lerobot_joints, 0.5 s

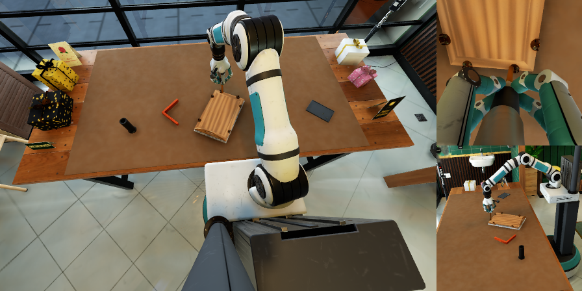R joints -11 50 75 -7 58 5, 693 94 127, -3 -11 -99, 99 16 -5, 19, tips 0 -22 143, 17 -6 141, 10 12 140, -10 13 141, -18 -7 142. Torso joints 675. Base. Camera -1 182 836, 38 -4 -92, -10 -100 0
{"j1.pos": -10.7, "j2.pos": 50.2, "j3.pos": 74.9, "j4.pos": -6.9, "j5.pos": 57.7, "j6.pos": 4.9, "grip.pos": 12, "thumb_x.pos": 0.0, "thumb_y.pos": -21.6, "thumb_z.pos": 143.2, "index_x.pos": 17.3, "index_y.pos": -6.3, "index_z.pos": 141.3, "middle_x.pos": 10.1, "middle_y.pos": 11.9, "middle_z.pos": 140.2, "ring_x.pos": -9.5, "ring_y.pos": 12.9, "ring_z.pos": 140.8, "little_x.pos": -17.8, "little_y.pos": -6.6, "little_z.pos": 142.1, "t1.pos": 675.0, "forward.pos": 0.0, "left.pos": 0.0, "turn_left.pos": 0.0}

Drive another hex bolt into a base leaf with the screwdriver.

{"j1.pos": -10.7, "j2.pos": 49.7, "j3.pos": 75.3, "j4.pos": -7.0, "j5.pos": 57.7, "j6.pos": 5.2, "grip.pos": 3, "thumb_x.pos": -1.0, "thumb_y.pos": -2.0, "thumb_z.pos": 130.4, "index_x.pos": -3.4, "index_y.pos": 2.1, "index_z.pos": 127.0, "middle_x.pos": -2.5, "middle_y.pos": -1.3, "middle_z.pos": 128.3, "ring_x.pos": -0.9, "ring_y.pos": -7.6, "ring_z.pos": 125.7, "little_x.pos": 9.2, "little_y.pos": -5.5, "little_z.pos": 123.0, "t1.pos": 674.9, "forward.pos": 0.1, "left.pos": 0.0, "turn_left.pos": 0.0}
